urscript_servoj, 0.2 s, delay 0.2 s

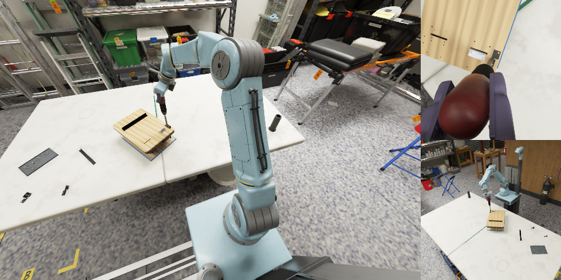R joints 6 32 26 81 -6 63 109, 634 181 284, 16 44 -89, 90 -44 -6, 34. Torso joints 452. Base. Camera 10 158 674, 59 -21 -78, -34 -94 0
servoj([0.1058, 0.5639, 0.4557, 1.4117, -0.1083, 1.1060, 1.9069])
rq_move(135)
set_torso([0.452])
set_base([0.000, 0.000, 0.0000])

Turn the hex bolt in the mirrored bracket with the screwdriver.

servoj([0.1289, 0.5541, 0.4731, 1.4369, -0.0703, 1.0680, 1.8907])
rq_move(166)
set_base([0.000, 0.000, -0.0003])
